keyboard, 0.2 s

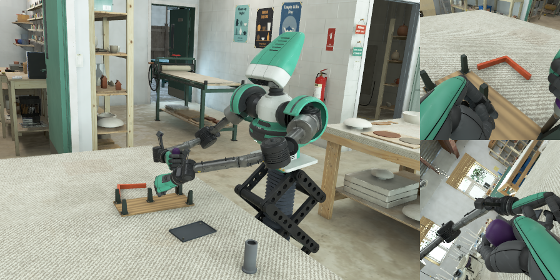R -63 499 1608, 95 -12 -27, -28 -2 -96, 0, tips 35 63 103, 20 35 71, 5 36 68, -9 33 63, -22 32 60. L -156 621 1525, 1 77 64, 100 0 -2, 0, tips 21 -44 81, 18 -47 124, 6 -43 74, -10 -40 66, -22 -39 60. Base. Camera 686, 1 25 97, 100 -5 0

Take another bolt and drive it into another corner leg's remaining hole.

R> a1 r1 l1
